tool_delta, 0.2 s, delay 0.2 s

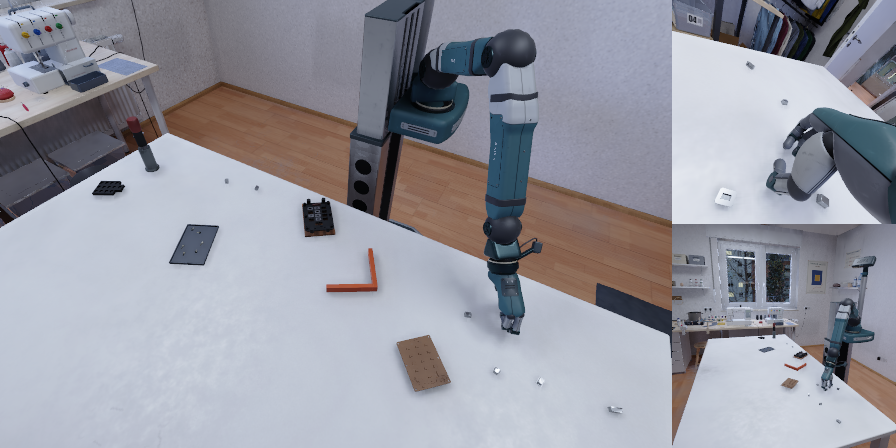R 424 768 441, 17 99 -1, -8 0 -100, 10, tips 18 29 106, 18 65 108, 6 43 74. Base. Camera 780, 1 71 70, 100 -2 0

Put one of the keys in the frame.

R519452503501497491500t500500500i500500500m500500500 B500500500
